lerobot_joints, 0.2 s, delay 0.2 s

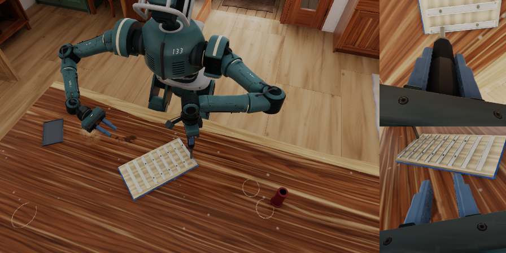R joints 34 69 -54 108 -36 44 -88, 412 -161 99, 16 94 -30, 99 -17 1, 29. L joints 95 54 -86 121 -84 95 7, 382 203 166, 1 0 -100, -86 -50 -1, 28. Torso joints 310. Base. Camera 978 407 1072, -57 -20 -80, -32 95 -1
{"right_j1.pos": 33.9, "right_j2.pos": 68.8, "right_j3.pos": -54.3, "right_j4.pos": 108.1, "right_j5.pos": -35.9, "right_j6.pos": 43.6, "right_j7.pos": -88.4, "right_grip.pos": 26, "left_j1.pos": 94.7, "left_j2.pos": 54.4, "left_j3.pos": -85.8, "left_j4.pos": 121.0, "left_j5.pos": -83.9, "left_j6.pos": 95.3, "left_j7.pos": 7.1, "left_grip.pos": 26, "t1.pos": 310.2, "forward.pos": 0.0, "left.pos": 0.0, "turn_left.pos": 0.0}

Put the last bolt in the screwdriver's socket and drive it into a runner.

{"right_j1.pos": 57.3, "right_j2.pos": 79.1, "right_j3.pos": -58.8, "right_j4.pos": 123.2, "right_j5.pos": -70.9, "right_j6.pos": 64.6, "right_j7.pos": -43.6, "right_grip.pos": 36, "left_j1.pos": 93.9, "left_j2.pos": 54.7, "left_j3.pos": -86.4, "left_j4.pos": 121.0, "left_j5.pos": -84.6, "left_j6.pos": 94.5, "left_j7.pos": 6.8, "left_grip.pos": 0, "t1.pos": 309.4, "forward.pos": 0.0, "left.pos": -0.1, "turn_left.pos": 0.0}
